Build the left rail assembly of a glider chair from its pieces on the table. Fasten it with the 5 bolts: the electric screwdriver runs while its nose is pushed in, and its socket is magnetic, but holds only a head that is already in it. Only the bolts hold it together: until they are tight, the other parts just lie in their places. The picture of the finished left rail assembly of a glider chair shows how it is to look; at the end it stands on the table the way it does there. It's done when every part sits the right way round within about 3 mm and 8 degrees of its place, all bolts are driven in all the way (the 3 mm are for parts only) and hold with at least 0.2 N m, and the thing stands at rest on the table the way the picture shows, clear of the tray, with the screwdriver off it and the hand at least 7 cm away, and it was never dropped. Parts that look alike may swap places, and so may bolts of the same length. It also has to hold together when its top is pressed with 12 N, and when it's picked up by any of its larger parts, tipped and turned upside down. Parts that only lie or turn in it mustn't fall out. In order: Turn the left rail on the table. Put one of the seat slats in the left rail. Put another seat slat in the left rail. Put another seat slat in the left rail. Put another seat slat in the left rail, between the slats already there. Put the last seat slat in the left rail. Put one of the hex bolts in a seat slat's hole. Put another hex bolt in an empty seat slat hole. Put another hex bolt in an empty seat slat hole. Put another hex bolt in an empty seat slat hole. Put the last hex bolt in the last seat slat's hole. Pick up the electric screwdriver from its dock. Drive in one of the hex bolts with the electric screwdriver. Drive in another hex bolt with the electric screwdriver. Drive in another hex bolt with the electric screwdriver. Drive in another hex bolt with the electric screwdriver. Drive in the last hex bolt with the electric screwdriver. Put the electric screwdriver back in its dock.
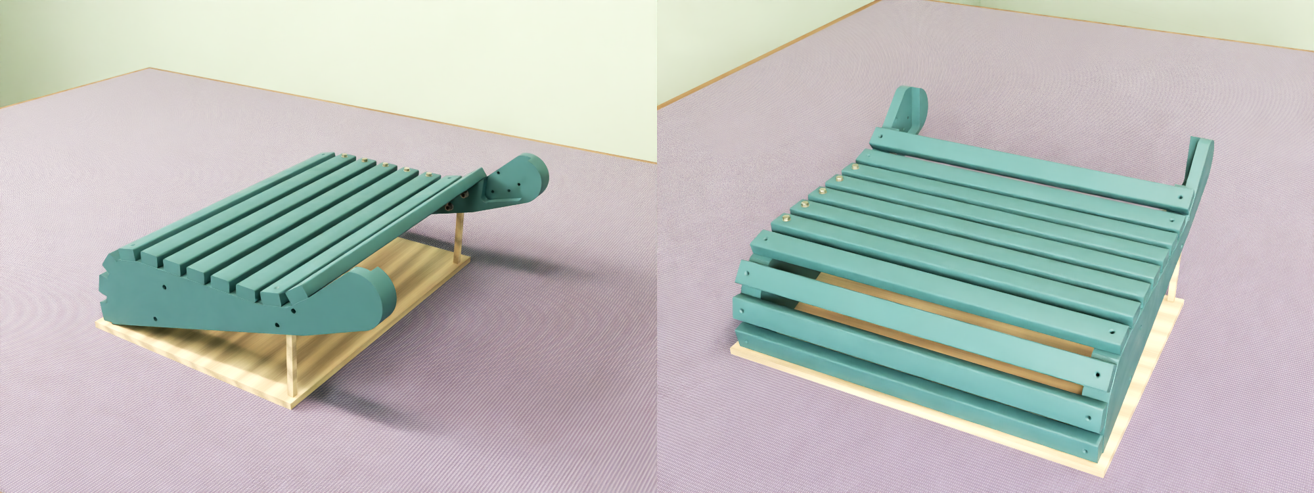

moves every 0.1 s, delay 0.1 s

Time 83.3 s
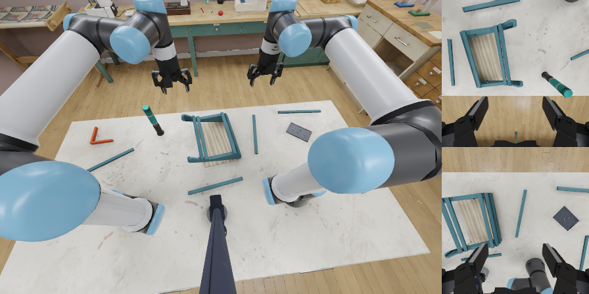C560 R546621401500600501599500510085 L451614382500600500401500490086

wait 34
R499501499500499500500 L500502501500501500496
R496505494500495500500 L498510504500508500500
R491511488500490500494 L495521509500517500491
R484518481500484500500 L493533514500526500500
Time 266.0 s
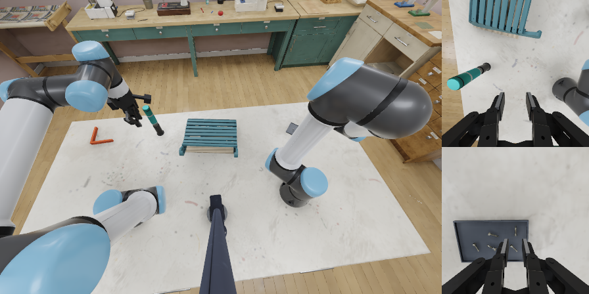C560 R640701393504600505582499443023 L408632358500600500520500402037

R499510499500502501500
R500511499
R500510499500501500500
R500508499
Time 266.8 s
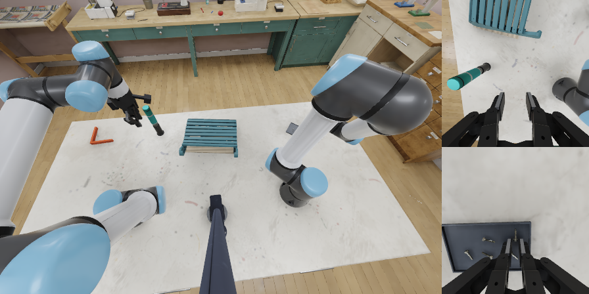C560 R640707393503600504581500442012 L408632358500600500520500402037

R500501500500500500494
R500501500500500500488
hold
hold
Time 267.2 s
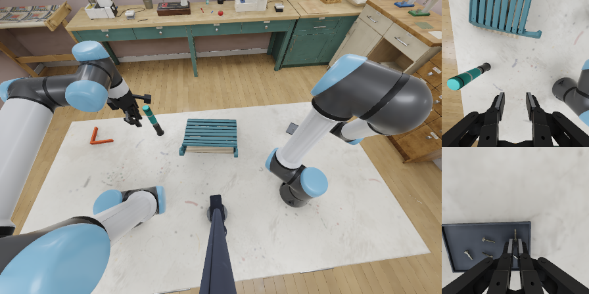C560 R640707393503600504581500442006 L408632358500600500520500402037

hold
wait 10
R500497500
R500488500
R495479499499501502500
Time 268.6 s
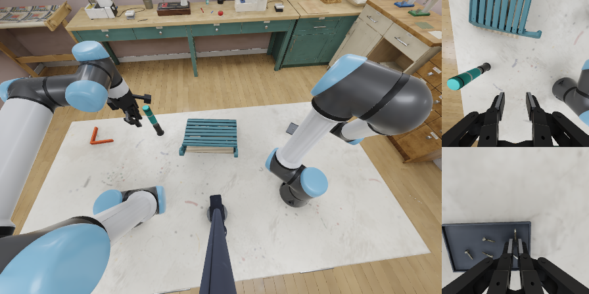C560 R640706393503600504581500442006 L408632358500600500520500402037

R483473497497502505500
R471475494495503509500
R460482492493504513500
R453487491491505515500
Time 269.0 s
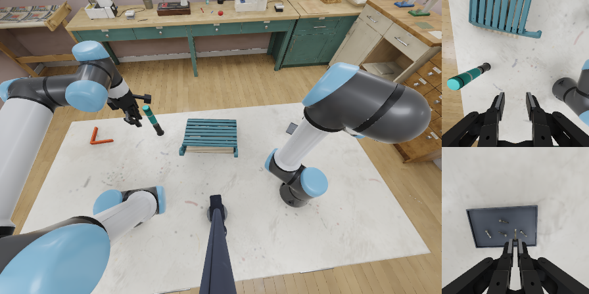C560 R631696391494600500579504439006 L408632358500600500520500402037

R450489491490505516500
R451489491490505516500
R451490490489505516500
R452491490489505516500
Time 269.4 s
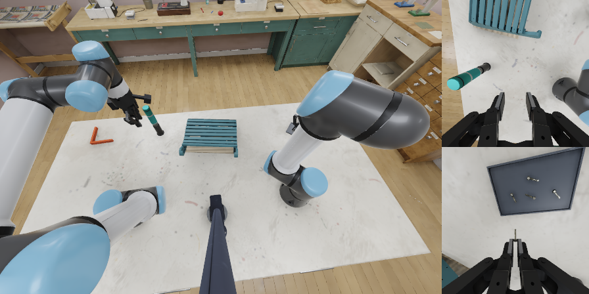C560 R609691387472595488572512432006 L408632358500600500520500402037

R451491491489505516500
R451490492489505515500
R452491491489505515500
R450492490488504516500
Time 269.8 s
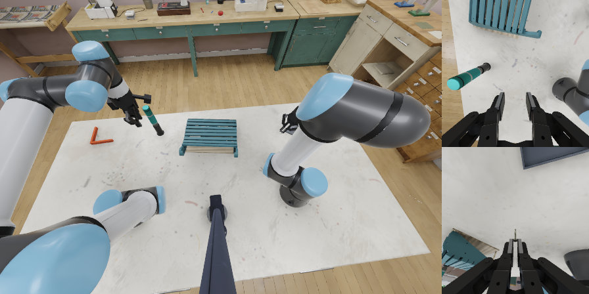C560 R588687383452584476564515424006 L408632358500600500520500402037

R450491491488504515500
R451490491488504514500
R452489490488504515500
R451489490487504515500
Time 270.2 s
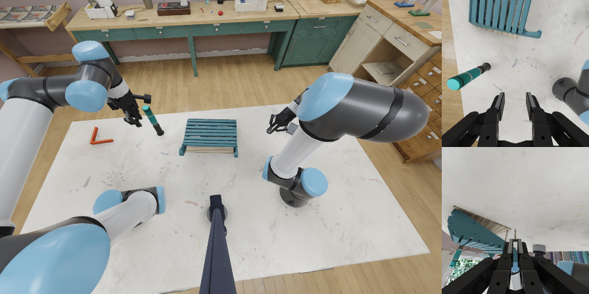C560 R566683379435567466556513419006 L408632358500600500520500402037

R451488491487504515500
R451488492487504514500
R452488491487503514500
R452488490487503514500
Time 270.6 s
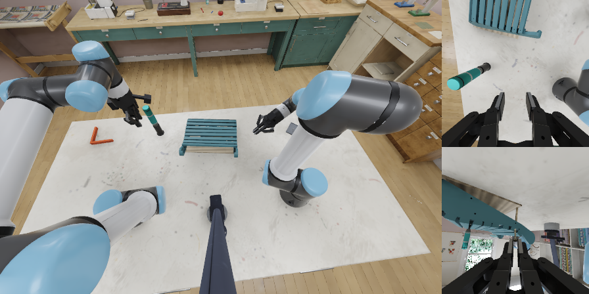C560 R544678375421546458550508414006 L408632358500600500520500402037

R455489491488503513500
R460494493489502512500
R469503495491501510500
R479509496494501507500
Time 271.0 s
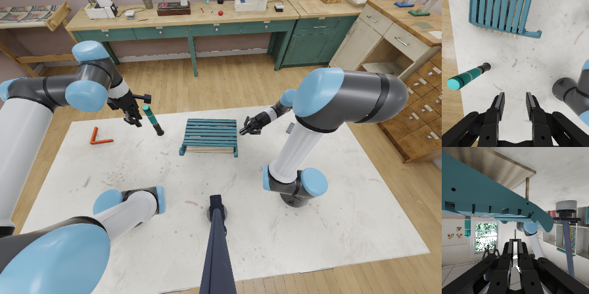C560 R526675372414524454548502412006 L408632358500600500520500402037

R489513498497501503500
R497512499499501501500
hold
hold
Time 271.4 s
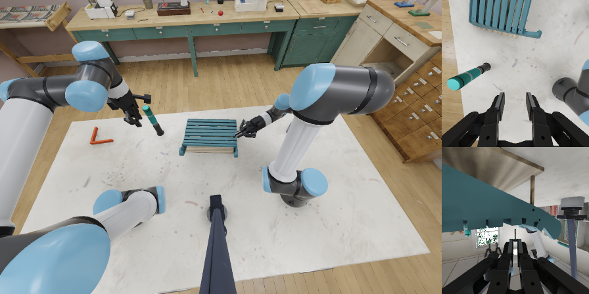C560 R522679371413517454547500412006 L408632358500600500520500402037

R500500500
hold
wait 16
R500501501500500501500
R500502502
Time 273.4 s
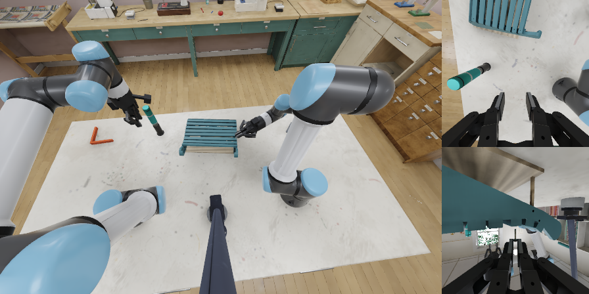C560 R522679371413518454547500412006 L408632358500600500520500402037

R500502502500500501500
R500502501
hold
R500501500
